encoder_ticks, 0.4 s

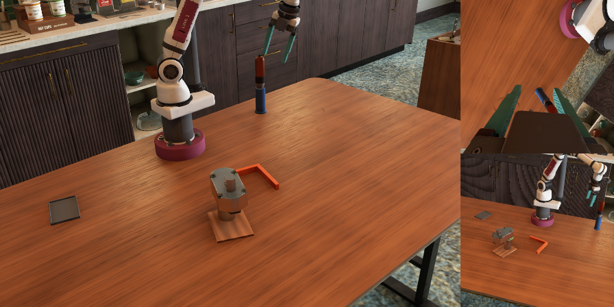R joints -61 19 87 -24 107 88, 131 320 285, -28 -13 -95, -85 -43 31, 60. Camera 1208 -676 737, -70 52 -49, 61 79 -5
1358,2265,3036,1774,3269,3048,60

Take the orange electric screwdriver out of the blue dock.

1117,2357,2896,1623,3364,3151,60
